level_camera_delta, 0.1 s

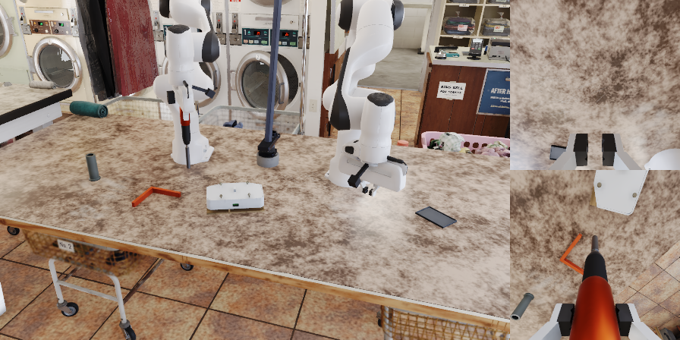R -243 462 1381, -1 100 0, 32 0 -95, 35. L 334 606 1100, 0 100 0, -73 0 68, 12. Camera 808, 0 44 90, 100 0 0

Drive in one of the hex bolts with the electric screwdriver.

R552509512500486499466 L500500500
